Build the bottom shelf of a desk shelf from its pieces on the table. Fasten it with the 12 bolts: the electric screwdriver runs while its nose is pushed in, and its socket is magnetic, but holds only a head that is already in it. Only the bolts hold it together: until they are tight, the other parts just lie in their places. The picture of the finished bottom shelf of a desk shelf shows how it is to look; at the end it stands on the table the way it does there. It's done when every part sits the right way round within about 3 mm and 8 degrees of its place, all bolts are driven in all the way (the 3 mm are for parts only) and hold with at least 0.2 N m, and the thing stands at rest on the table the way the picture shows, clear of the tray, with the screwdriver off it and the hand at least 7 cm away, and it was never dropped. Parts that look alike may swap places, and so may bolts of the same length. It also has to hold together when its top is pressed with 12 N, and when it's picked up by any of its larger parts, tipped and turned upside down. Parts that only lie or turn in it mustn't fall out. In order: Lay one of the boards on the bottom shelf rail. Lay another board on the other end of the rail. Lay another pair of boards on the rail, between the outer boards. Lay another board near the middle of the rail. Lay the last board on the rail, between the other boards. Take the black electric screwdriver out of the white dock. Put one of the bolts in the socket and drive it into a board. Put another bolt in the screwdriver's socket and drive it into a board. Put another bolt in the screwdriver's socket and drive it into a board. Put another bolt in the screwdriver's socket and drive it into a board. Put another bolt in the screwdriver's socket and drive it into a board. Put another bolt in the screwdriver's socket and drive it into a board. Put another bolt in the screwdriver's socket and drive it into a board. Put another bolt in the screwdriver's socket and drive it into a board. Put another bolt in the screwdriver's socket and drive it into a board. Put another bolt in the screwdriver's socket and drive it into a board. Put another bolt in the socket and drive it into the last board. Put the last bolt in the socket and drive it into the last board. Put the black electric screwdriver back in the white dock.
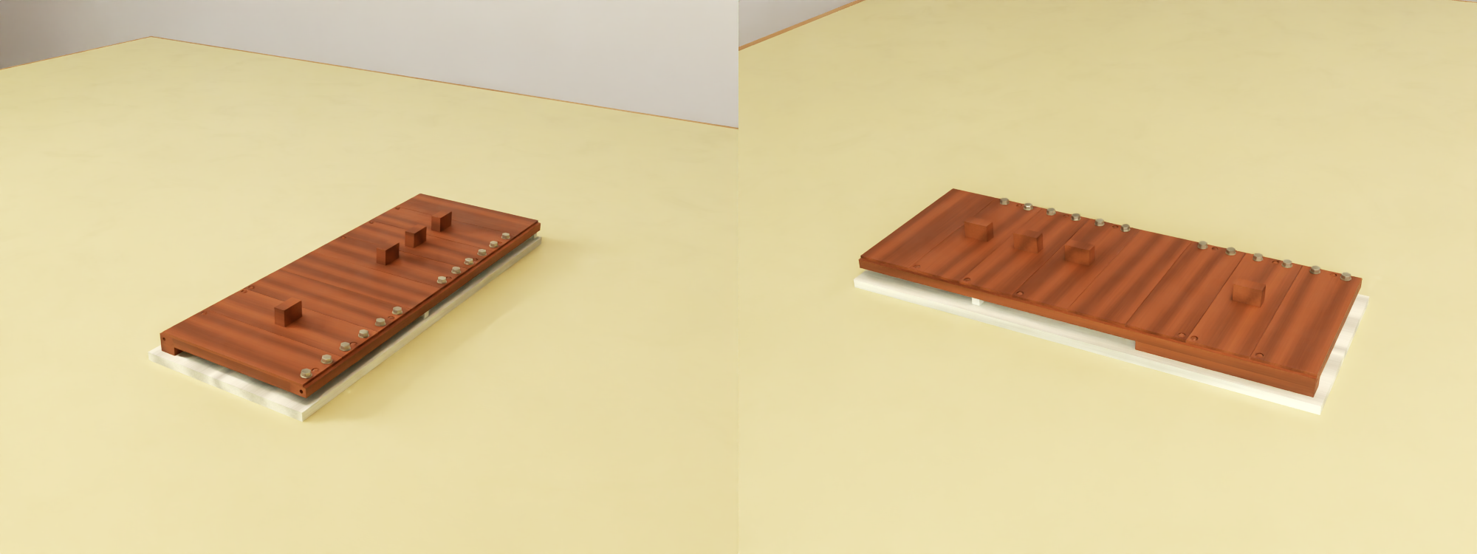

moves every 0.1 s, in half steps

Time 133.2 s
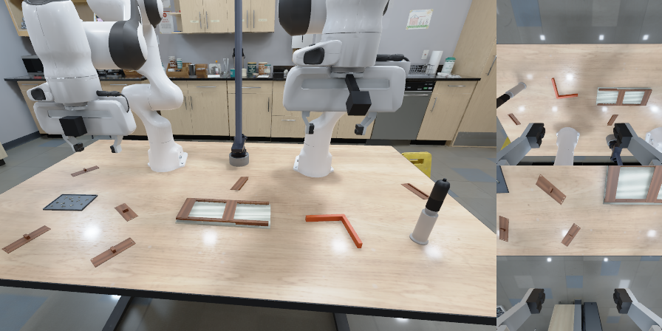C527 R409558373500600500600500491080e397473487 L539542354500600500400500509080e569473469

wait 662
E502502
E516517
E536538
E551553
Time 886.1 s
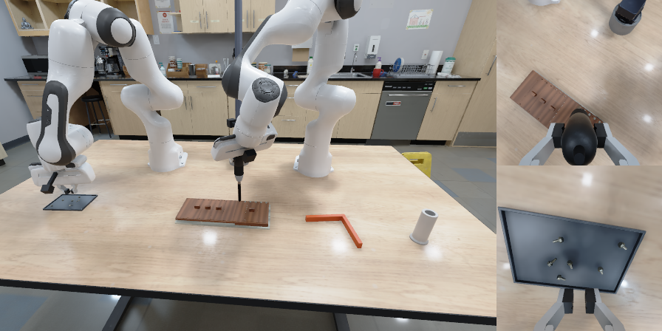C527 R324630437500600500401500487012e385487458 L489588423473585546587500550033e562473475

R502500498500468500500
R504498496500456500500
R503498494500446500500
R503498494500438500500
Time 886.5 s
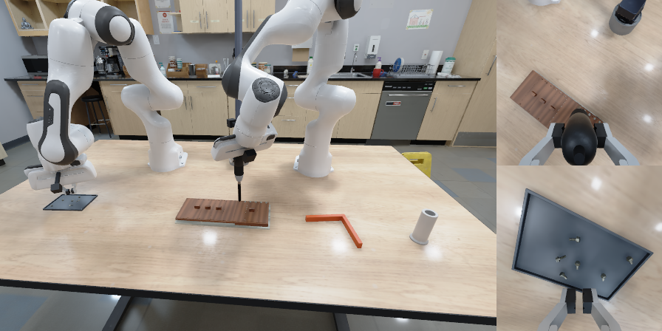C527 R325630436500600500410500457008e383486459 L489588423473585546587500550033e562473475

R503500494500434500500
R504498496500432500500
R506498495500432500500
R506498495500432500500
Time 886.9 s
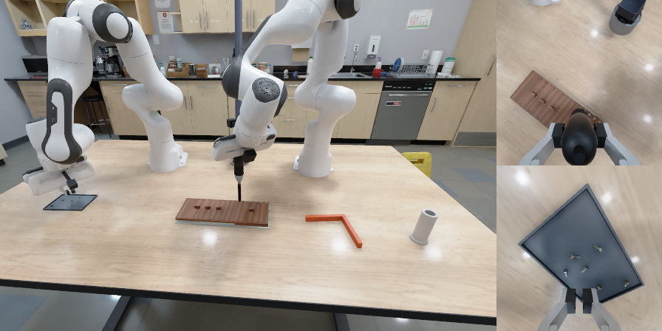C527 R326629435500600500442500418008e381485461 L489588423473585546587500550033e562473475

R506500495500434500500
R503500494500434500500
R503498492500432500500
R503498494500432500500
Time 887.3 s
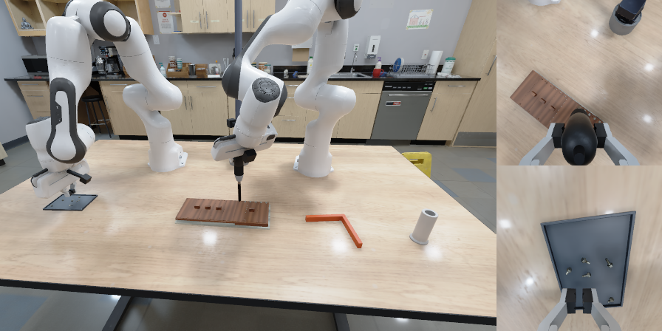C527 R327629434500600500489500401008e379484463 L489588423473585546587500550033e562473475

R505498493500434500500
R505500493500434500500
R505500493500434500500
R506500495500432500500
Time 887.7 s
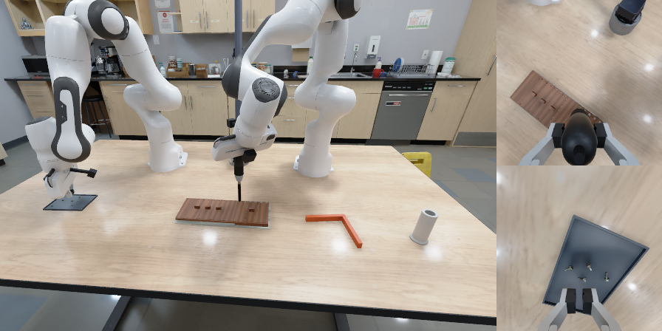C527 R328629432500600501539501408008e377484465 L489588423473585546587500550033e562473475

R506498495498432500500
R504498496498434500500
R503498494500434500500
R503498494500432500500
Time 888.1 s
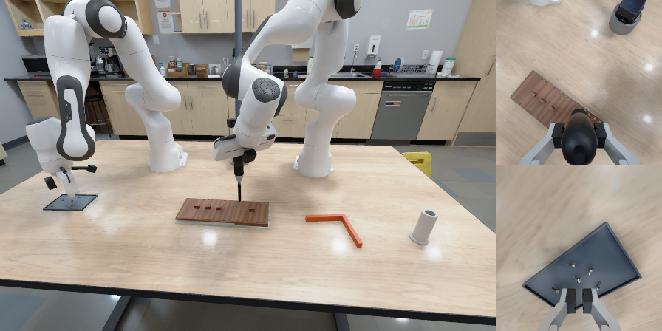C527 R329629431500600500579500439008e375483467 L489588423473585546587500550033e562473475

R503498494500432500500
R504498496500434500500
R505498493500434500500
R503498494500434500500
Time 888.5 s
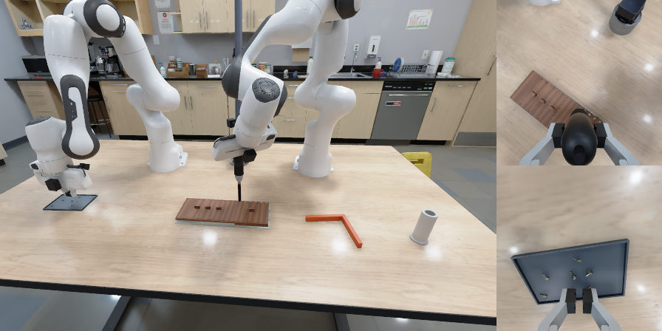C527 R330628430500600500599501485008e373482469 L489588423473585546587500550033e562473475

R503498494500434500500
R504500496500434498500
R504500496500432498500e494500505
R503498494500432500500
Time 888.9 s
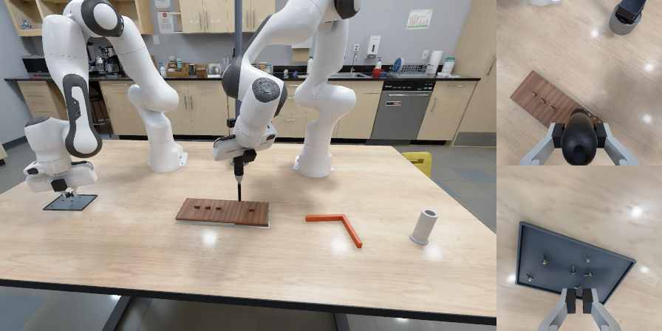C527 R330628429500600500594500535008e371482471 L489588423473585546587500550033e562473475

R505498491498432500500
R505498493498434500500
R506498495500434500500
R503498494500434500500
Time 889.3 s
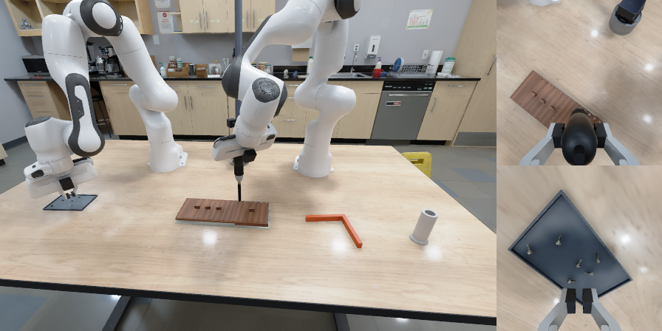C527 R331628427500600500564500577008e370482472 L489588423473585546587500550033e562473475

R503498494500434500500
R504498496500432500500
R506498495500432500500
R506500495500434498500
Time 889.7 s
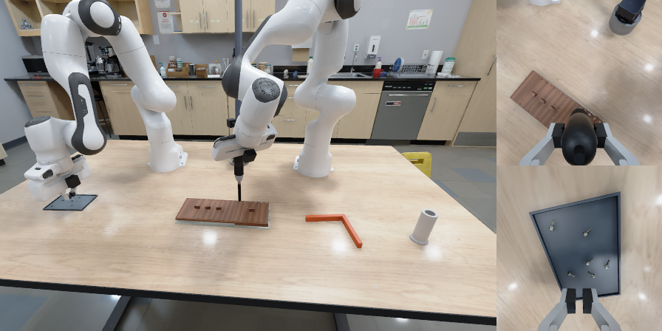C527 R332627426499600500519500598008e368482474 L489588423473585546587500550033e562473475

R505500493500436498500
R501500494500438500500
R503502494500444500500
R502506496500456500500
